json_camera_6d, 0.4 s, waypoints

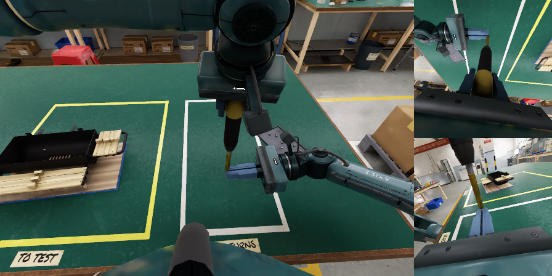R 58 86 494, -99 13 6, -5 -70 71, 2. L 50 -50 366, 5 34 94, -99 -9 8, 35. Base. Camera 492, 0 -71 -71
{"right": {"position": [0.058, 0.086, 0.494], "rotation": [-0.135, -0.698, -0.703, -0.046, -0.705, 0.708], "gripper": 0.002}, "left": {"position": [0.050, -0.050, 0.366], "rotation": [-0.116, 0.936, -0.334, -0.992, -0.092, 0.085], "gripper": 0.035}, "base": [0.000, 0.000, 0.000]}

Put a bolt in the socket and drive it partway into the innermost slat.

{"right": {"position": [0.059, 0.085, 0.493], "rotation": [-0.202, -0.691, -0.694, -0.045, -0.701, 0.712], "gripper": 0.000}, "left": {"position": [0.050, -0.049, 0.367], "rotation": [-0.112, 0.935, -0.335, -0.992, -0.088, 0.088], "gripper": 0.000}, "base": [0.000, 0.000, 0.000]}
